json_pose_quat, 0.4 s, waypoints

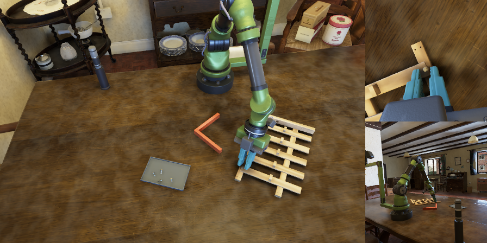R 462 -4 790, 28 -19 -94, -73 -67 -8, 15. Camera 884 -242 1508, -66 6 -74, 14 99 -4
{"arm": {"position": [0.462, -0.004, 0.790], "rotation": [0.030, 0.899, -0.403, 0.171], "gripper": 0.015}}

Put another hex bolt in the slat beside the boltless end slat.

{"arm": {"position": [0.463, -0.026, 0.817], "rotation": [0.047, 0.888, -0.416, 0.190]}}
